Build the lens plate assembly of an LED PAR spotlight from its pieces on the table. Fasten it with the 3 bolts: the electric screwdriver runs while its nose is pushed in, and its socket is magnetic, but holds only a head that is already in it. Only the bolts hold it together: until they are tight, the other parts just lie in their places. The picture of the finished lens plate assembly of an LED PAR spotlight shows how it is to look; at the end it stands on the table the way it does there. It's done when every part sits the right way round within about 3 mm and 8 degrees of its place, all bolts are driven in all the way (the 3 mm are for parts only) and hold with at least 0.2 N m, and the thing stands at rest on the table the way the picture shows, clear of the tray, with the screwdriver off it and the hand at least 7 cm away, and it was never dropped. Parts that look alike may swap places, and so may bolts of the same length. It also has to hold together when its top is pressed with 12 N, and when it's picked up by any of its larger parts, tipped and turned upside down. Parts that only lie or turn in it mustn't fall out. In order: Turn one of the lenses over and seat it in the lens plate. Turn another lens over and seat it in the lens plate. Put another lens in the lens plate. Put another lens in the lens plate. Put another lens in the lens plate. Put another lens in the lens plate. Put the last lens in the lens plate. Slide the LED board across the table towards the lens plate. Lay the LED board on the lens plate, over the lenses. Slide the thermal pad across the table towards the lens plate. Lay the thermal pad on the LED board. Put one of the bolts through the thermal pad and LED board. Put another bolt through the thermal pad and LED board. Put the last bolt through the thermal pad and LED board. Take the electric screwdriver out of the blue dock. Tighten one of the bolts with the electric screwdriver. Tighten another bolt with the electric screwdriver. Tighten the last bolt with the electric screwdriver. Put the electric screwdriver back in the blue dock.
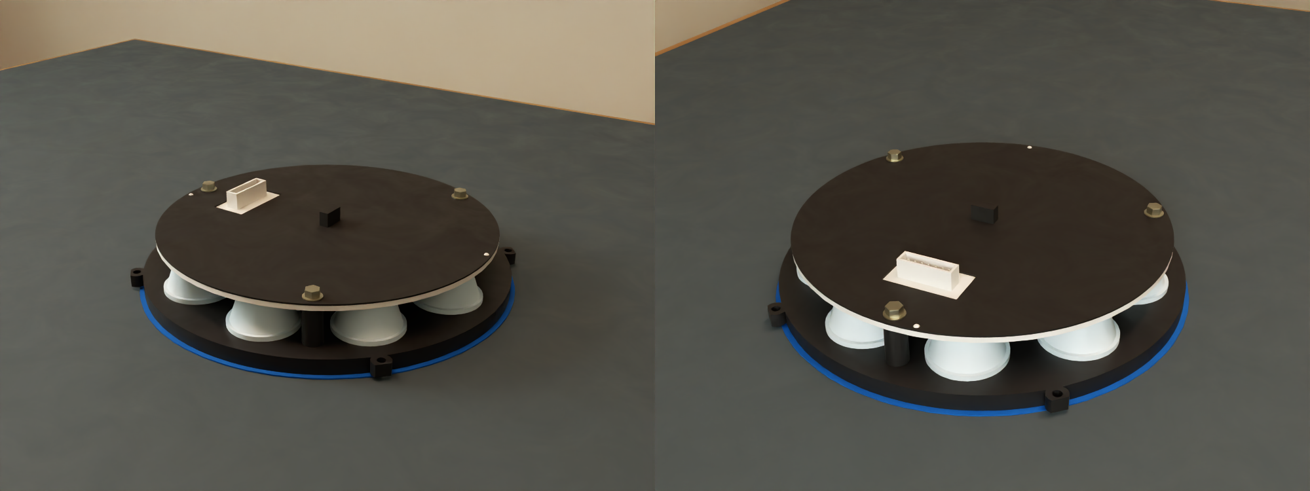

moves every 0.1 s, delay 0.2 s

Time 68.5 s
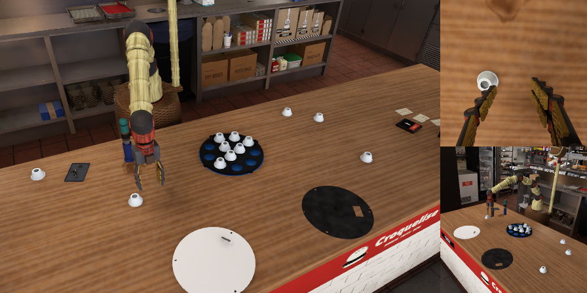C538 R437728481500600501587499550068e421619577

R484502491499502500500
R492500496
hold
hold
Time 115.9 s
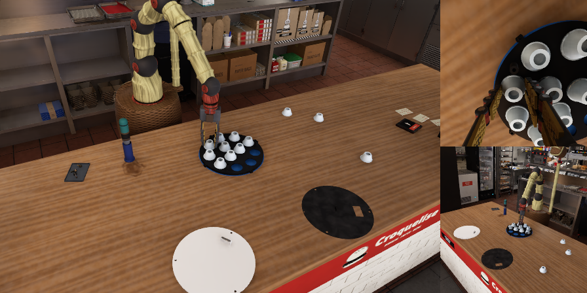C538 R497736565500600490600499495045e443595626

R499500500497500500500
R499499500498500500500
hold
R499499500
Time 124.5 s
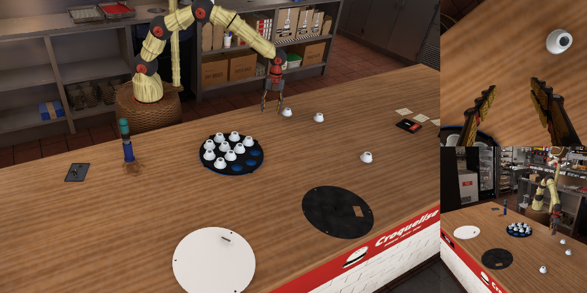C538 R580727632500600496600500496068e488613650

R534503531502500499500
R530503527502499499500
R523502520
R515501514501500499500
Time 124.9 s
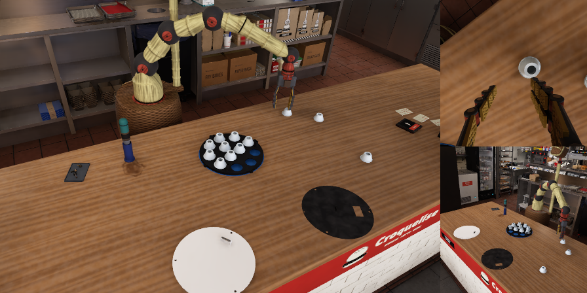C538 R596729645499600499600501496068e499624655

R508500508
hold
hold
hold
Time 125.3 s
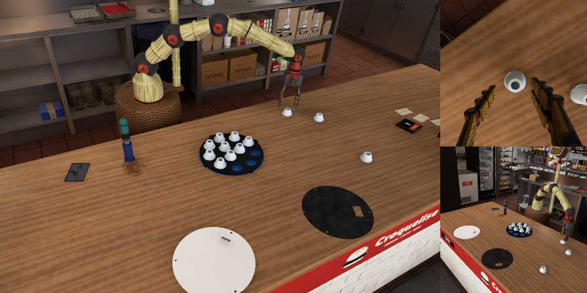C538 R603730649500600499600500496068e502629656

hold
hold
hold
hold
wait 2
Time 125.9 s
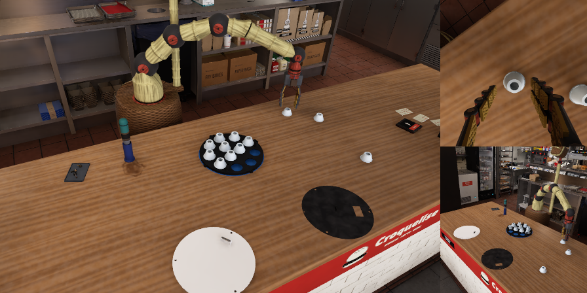C538 R603730649500600500600500496068e502628656

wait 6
R499499500
R499502500
R499506500
R499510500
R498512499
R498513499
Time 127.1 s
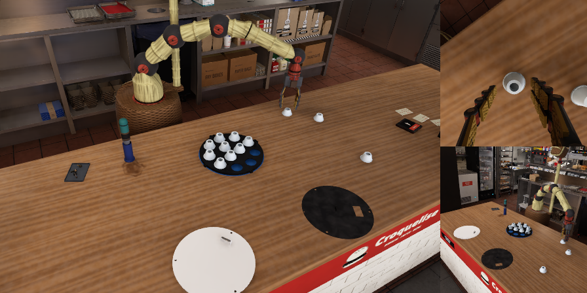C538 R603733649500600500600500496068e503630656

R498511500
R499508501
R499504501
hold
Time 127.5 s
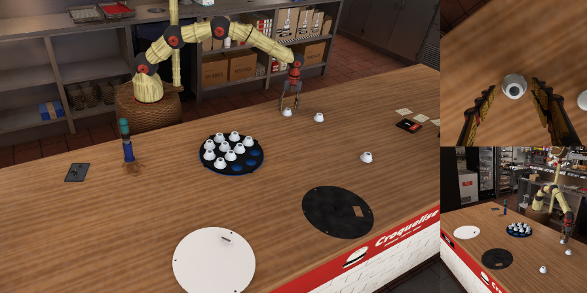C538 R603738649500600500600500496068e504632656

hold
R499498500500500500460
R499499500500500500460
R499499500500500500460
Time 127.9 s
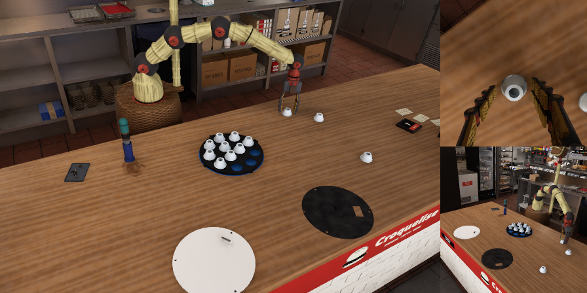C538 R603739649500600500600500496068e504633656

hold
hold
R498497501500500499462
hold
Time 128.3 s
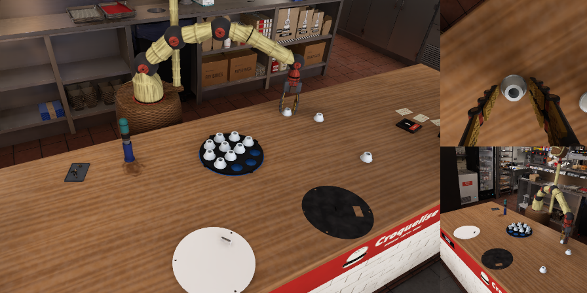C538 R603739649500600500600500496051e504633656

R498498500500500500500
hold
R499498500
hold
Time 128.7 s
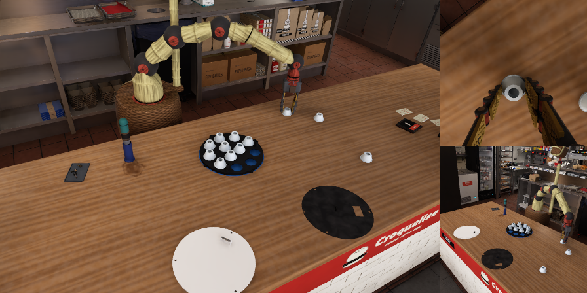C538 R603739649500600500600500496045e504633656

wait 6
R499497501
R499494501
R498490499
R496484494
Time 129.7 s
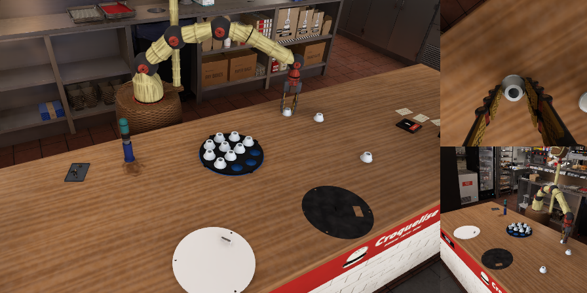C538 R603739649500600500600500496045e504632656

R492481486500499500500
R486481476500498500500
R482482467500498500500
R480486461500497501500
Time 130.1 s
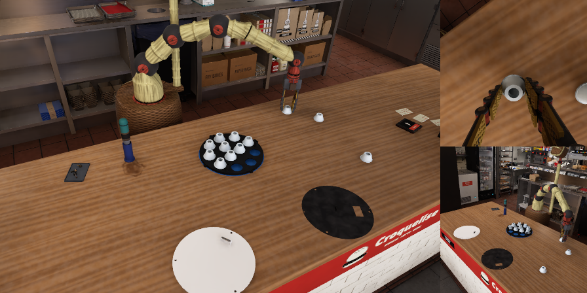C538 R600732644501600500600499498045e500627653

R479489458500496501500
R477492456500497501500
R476492456499497500500
R475492456499496500500
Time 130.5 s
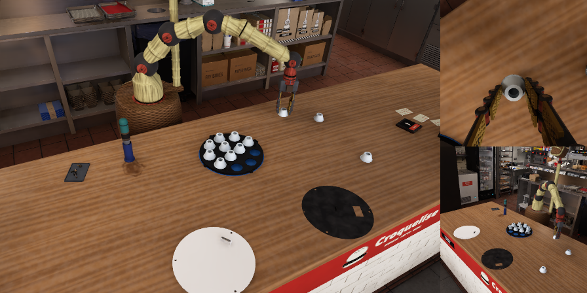C538 R591728626500600500600500502045e494621645

R474493457499496500500
R474494456500497500500
R473494456500497501500
R474494455500496501500
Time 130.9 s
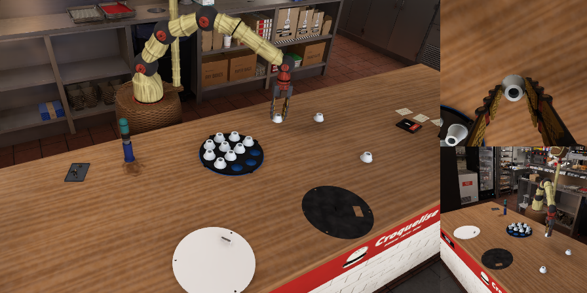C538 R580726608501600500600499508045e487615637

R476495456499496500500
R476495456499497500500
R475494456499497500500
R474493456499497500500
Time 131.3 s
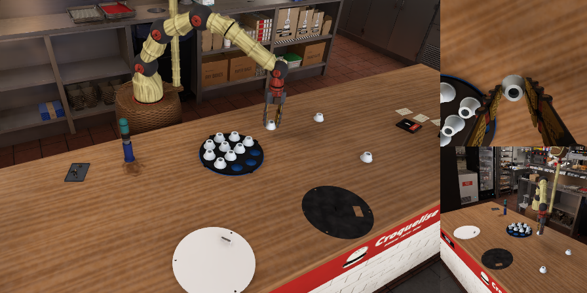C538 R569725589500600500599499513045e481612629

R475495457499496501500
R475497457500496501500
R477500457500497500500
R480503461499497500500
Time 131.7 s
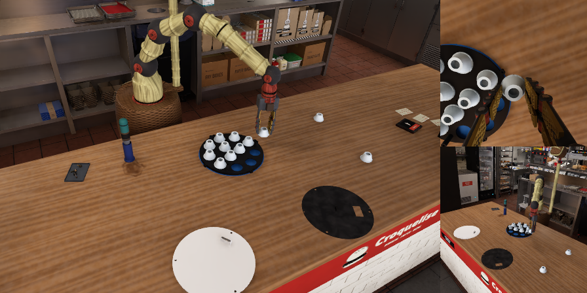C538 R558724571500600500598500519045e476611621

R484506468
R490510478499498500500
R494511486
R496509494
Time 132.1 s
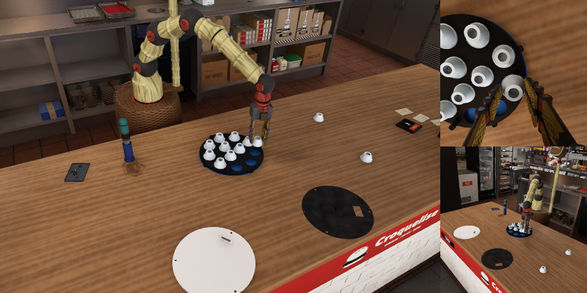C538 R552727557500600500598500522045e474614614

R497505499
hold
hold
hold
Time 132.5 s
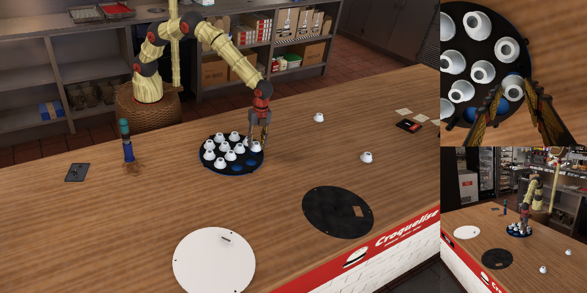C538 R551730556500600500598500522045e474615613

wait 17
R499501501502500500500
R499505503504500500500
R498509503504500501500
R498509503504500501500
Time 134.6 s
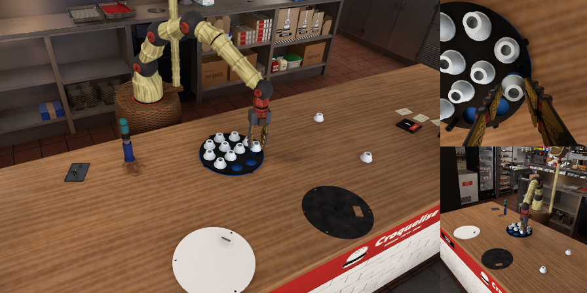C538 R551731556500600502598499522045e475616612

R498507502503500500500
R499504500
R499501499
R499501498
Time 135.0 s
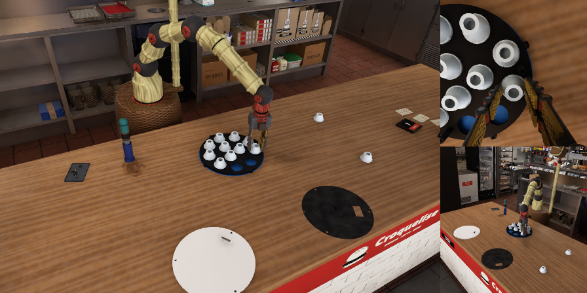C538 R551735557499600507598499522045e476619610

R499500497499500500500
R499500497
R500499498498500499500
R500499499498500499500
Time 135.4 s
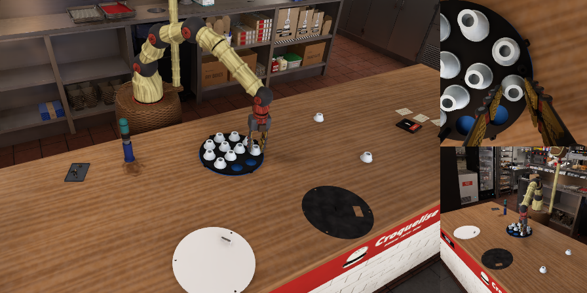C538 R551736556499600506598499522045e476620610

R500499499497500499500
R499500499497500499500
R499500499497500499500
R499500499497500499500
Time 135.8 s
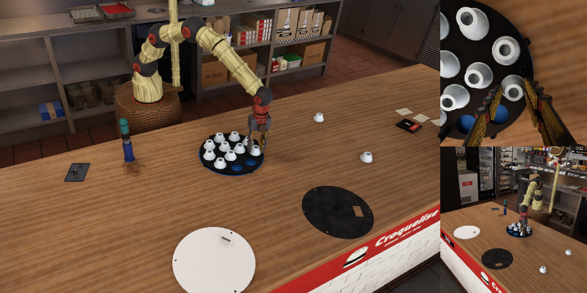C538 R551736556500600503597499522044e476619611

R499500500
hold
R499500500
hold
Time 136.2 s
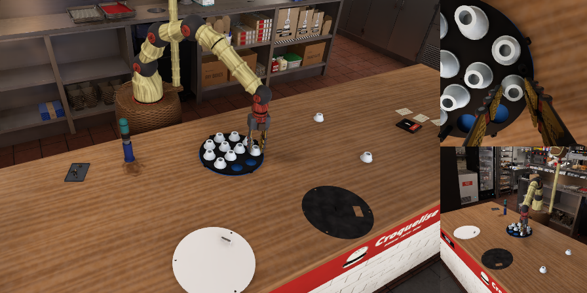C538 R551736556501600501597499522044e475618612

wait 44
R499500500500500500514
R499500500500500500513
hold
hold
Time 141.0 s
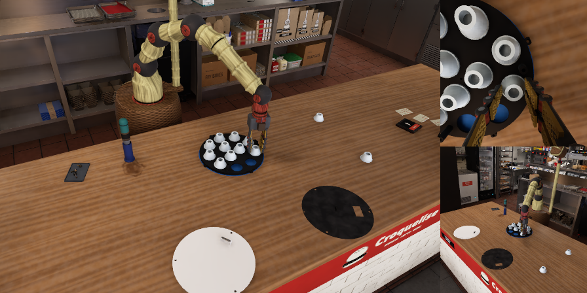C538 R551736556500600501597499522044e475618612

hold
hold
hold
R499495501
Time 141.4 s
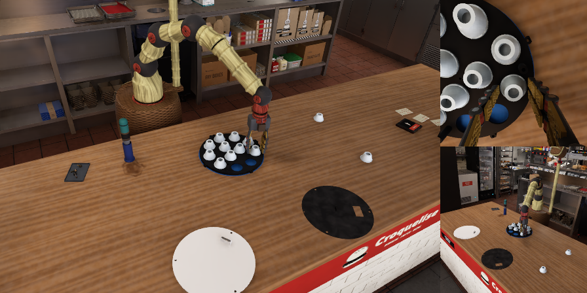C538 R551737556500600501597499522058e475618612

R500492501
R499484501
R498477501500500499510
R498470500
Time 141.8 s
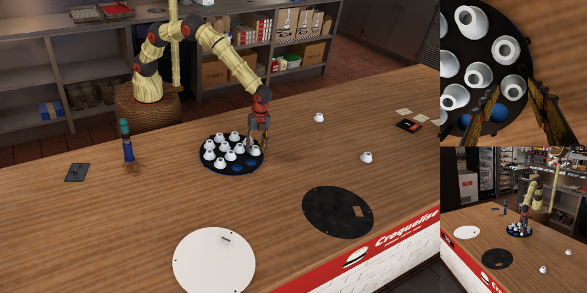C538 R551735556500600501597499522058e475617612

R498469499500500500500
R499474499
R498482500
R498490500
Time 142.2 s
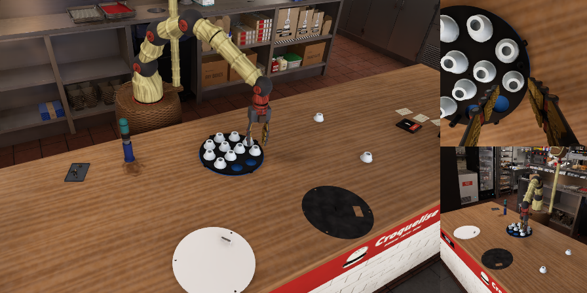C538 R551724556501600500597499522058e472612614

hold
R499498501
R499498501
hold
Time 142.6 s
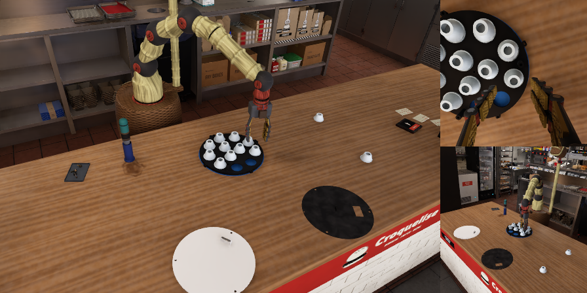C538 R550721556501600500597499522068e472611615

hold
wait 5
B500501500
B500507500
B500515500
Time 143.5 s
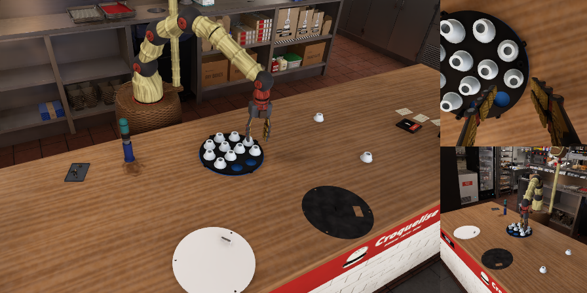C538 R551721556501600500597499522068e472611615

B500523500
B500530500
B500538499
B500545499
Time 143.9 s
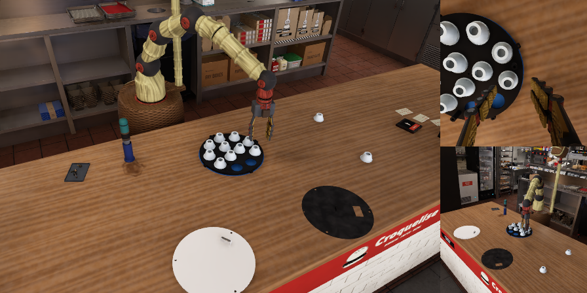C538 R557721559501600501597499522068e480612619

B500551499
B500556500
B500561500
B500564499
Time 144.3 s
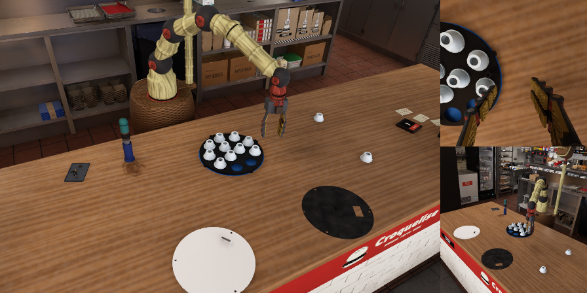C538 R574721568501600500598499522068e498611628

B500566499
B500568499
B500568499
B500567499
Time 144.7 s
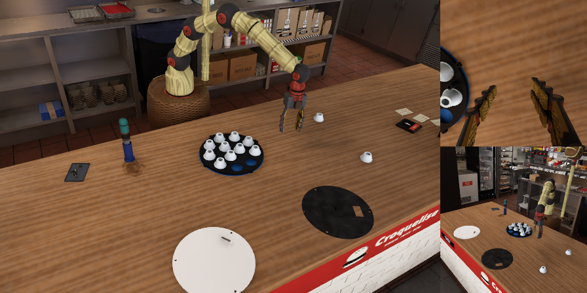C538 R598721580501600500598499522068e522611641

B500566500
B500563500
B500559499
B500554499
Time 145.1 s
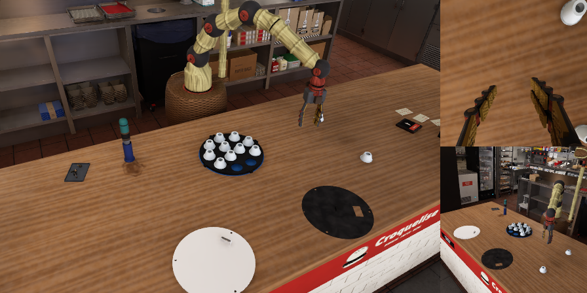C538 R623721593501600500598499522068e547611654

B500548500
B500542500
B500535499
B500527499
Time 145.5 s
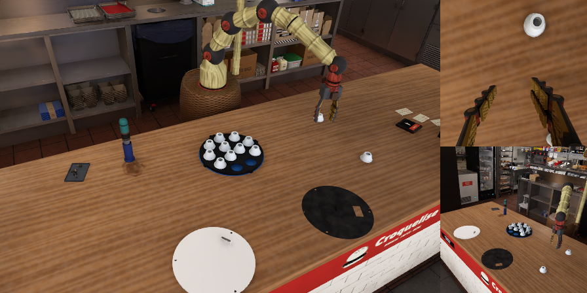C538 R642721603501600500598499522068e565611663

B500519500
B500511500
hold
hold
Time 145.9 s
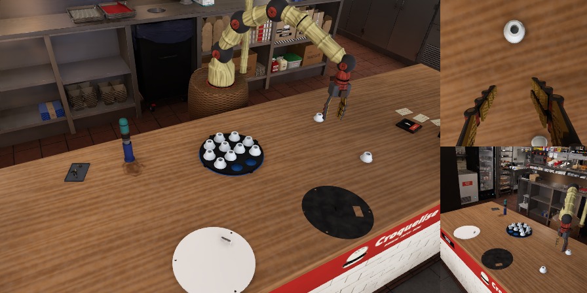C538 R651721607501600500598499521068e573611667

hold
hold
hold
hold
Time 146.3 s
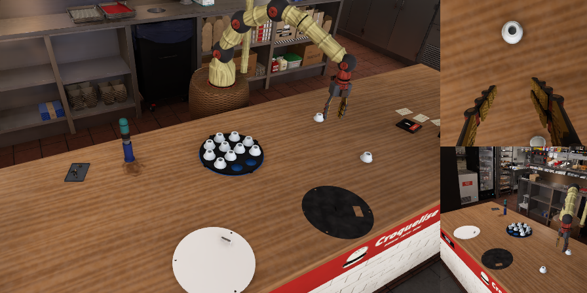C538 R651720607501600501598499521068e573611667

hold
hold
hold
hold
hold
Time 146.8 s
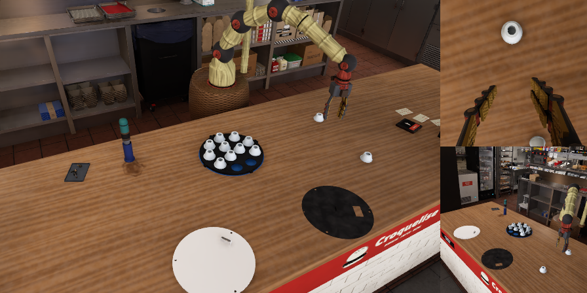C538 R651721608501600500598499521068e573611667

hold
R501498497
R503497493498499499500
R508497484496497499500
R513496476495496498500
R517498469493495498500
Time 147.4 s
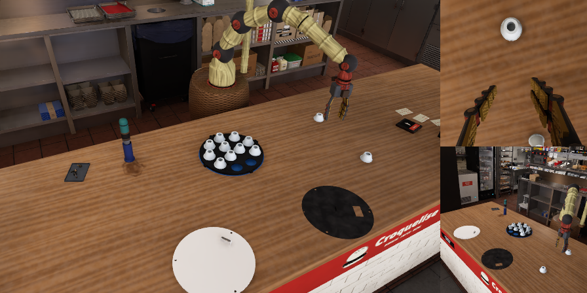C538 R653720604502600498597499523068e574613666

R521500464492495498500
R523501462491494497500
R524502461491494496500
R525503461491494496500
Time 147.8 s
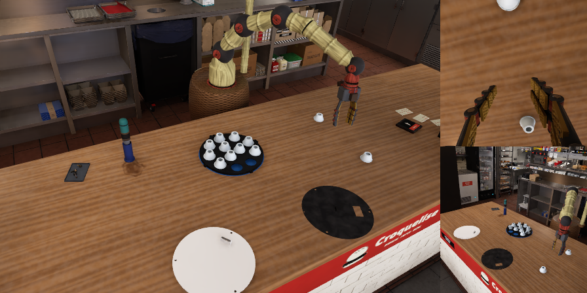C538 R662721589504599488595500531068e579621661

R525506461491494496500
R524508460490494496500
R523507460491494495500
R520508465492494495500
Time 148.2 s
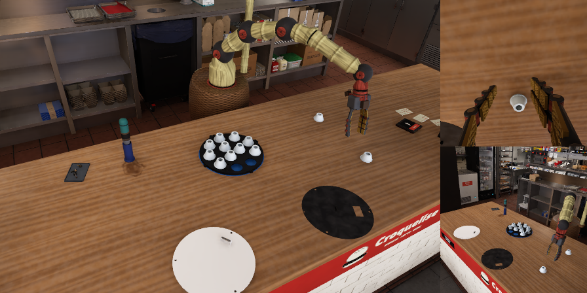C538 R672724572510597477592500539068e585633654

R518509471493495496500
R513508479494496497500
R508504486495497497500
R502501493
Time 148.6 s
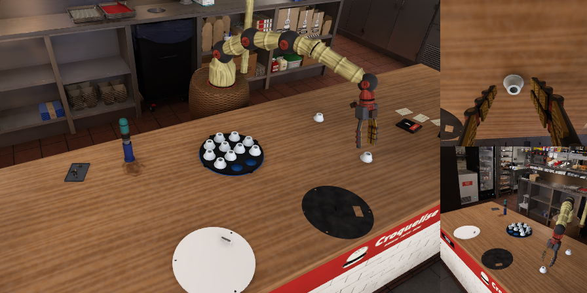C538 R680729558516593468589500546068e589645648

hold
hold
hold
hold
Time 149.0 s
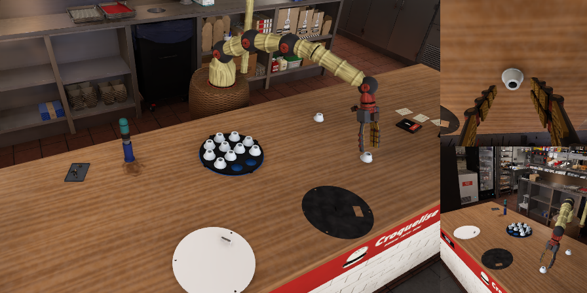C538 R681729557518593467588500547068e589646648

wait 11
R498499501
R498500500
R498503499
R499507498
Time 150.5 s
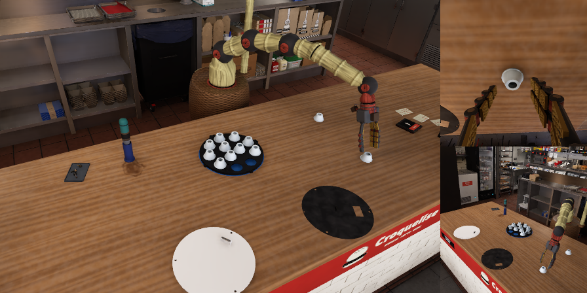C538 R681730557518593467588500547068e589647648

R499511498
R499512498
R498511498
R498509499
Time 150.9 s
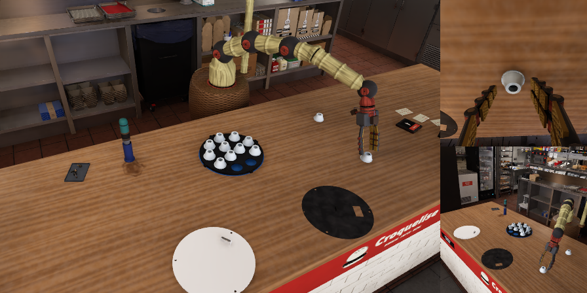C538 R681734555518593467588500547068e590650647

R498505500
R498502501
R498500501
hold
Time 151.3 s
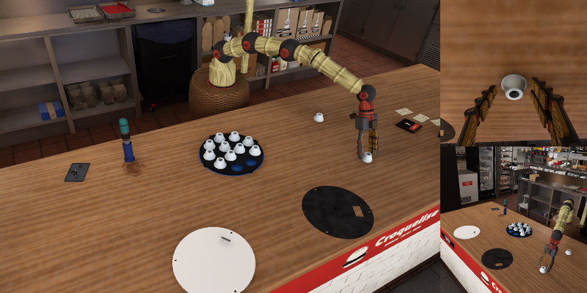C538 R681738555518593467588500547068e590652646

R498498501500500500460
R498498501500500500460
R498498501500500500460
hold
R498498501500500500460
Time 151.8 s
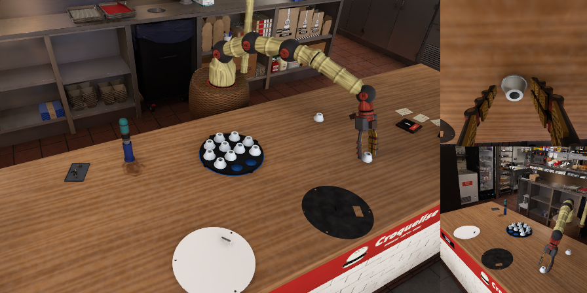C538 R681738555517593467588500547063e590652646

R498498501500500500468
hold
hold
hold
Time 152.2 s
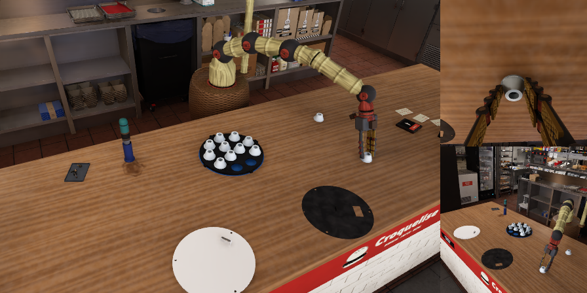C538 R681738555517593467588500547043e590652646

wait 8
R498497501
R498495500
R497491500
R494486500
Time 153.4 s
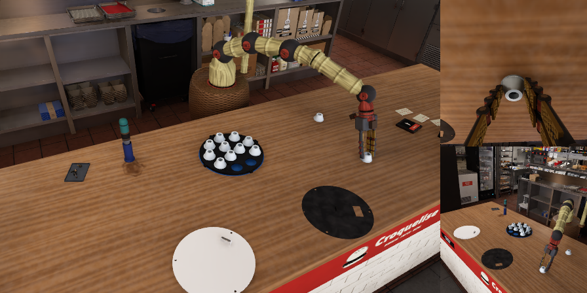C538 R681738555517593467588500547042e590652646

R488482500
R479482498500501500500
R470484496500502500500
R461487494500503500500
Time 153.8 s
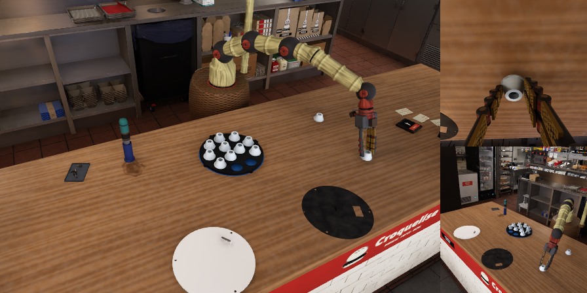C538 R677733554517593467589500546042e587645647

R455489494
R453491495501502500500
R452492494501503500500
R452493494501503501500
